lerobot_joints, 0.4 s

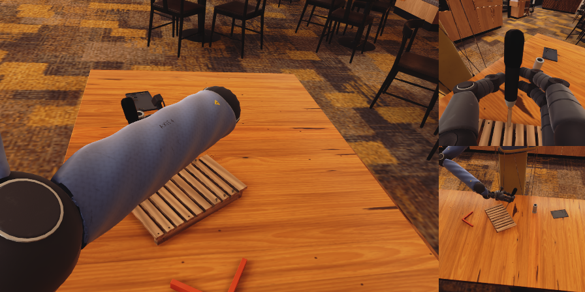R joints 28 60 -49 107 -63 29 109, 525 -203 177, -23 85 -47, 96 26 0, 23, tips 0 -23 176, 15 22 178, -15 22 178. Torso joints 864. Base. Camera 275 -962 708, 46 67 -58, 86 -50 10
{"j1.pos": 28.1, "j2.pos": 60.4, "j3.pos": -48.9, "j4.pos": 107.3, "j5.pos": -62.8, "j6.pos": 29.3, "j7.pos": 108.5, "grip.pos": 15, "thumb_x.pos": 0.0, "thumb_y.pos": -23.0, "thumb_z.pos": 176.2, "index_x.pos": 15.2, "index_y.pos": 22.3, "index_z.pos": 177.7, "middle_x.pos": -15.2, "middle_y.pos": 22.5, "middle_z.pos": 178.0, "t1.pos": 864.3, "forward.pos": 0.0, "left.pos": 0.0, "turn_left.pos": 0.0}

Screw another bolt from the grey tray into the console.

{"j1.pos": 28.1, "j2.pos": 60.4, "j3.pos": -48.9, "j4.pos": 107.3, "j5.pos": -62.8, "j6.pos": 29.3, "j7.pos": 108.5, "grip.pos": 5, "thumb_x.pos": 0.0, "thumb_y.pos": -0.3, "thumb_z.pos": 166.4, "index_x.pos": 15.2, "index_y.pos": 4.0, "index_z.pos": 171.5, "middle_x.pos": -15.2, "middle_y.pos": 4.5, "middle_z.pos": 171.7, "t1.pos": 864.4, "forward.pos": 0.0, "left.pos": 0.0, "turn_left.pos": 0.0}
